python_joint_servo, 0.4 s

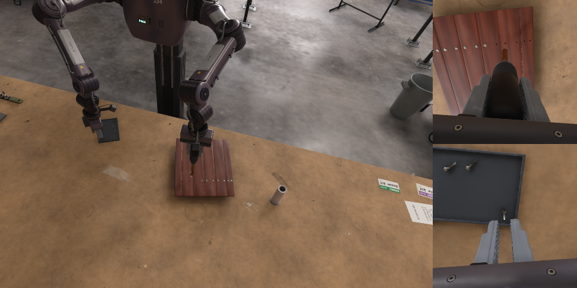R joints 94 16 -136 80 -46 11 -153, 516 -134 47, -1 1 -100, 77 63 0, 13. L joints 103 32 -121 53 -77 24 116, 620 340 228, -1 -2 -100, 9 -100 2, 33. Torso joints 772. Base. Camera 1228 452 1038, -64 -4 -77, -21 97 12
right.servo_j([1.648, 0.287, -2.372, 1.397, -0.805, 0.200, -2.669])
right.gripper.move(0.013)
left.servo_j([1.796, 0.567, -2.109, 0.928, -1.341, 0.424, 2.021])
left.gripper.move(0.033)
torso.move(0.772)
base.move(0.000, 0.000, 0.000)

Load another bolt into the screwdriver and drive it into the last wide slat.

right.servo_j([1.649, 0.287, -2.372, 1.398, -0.805, 0.199, -2.669])
left.servo_j([1.755, 0.541, -2.101, 0.821, -1.351, 0.412, 2.126])
left.gripper.move(0.001)
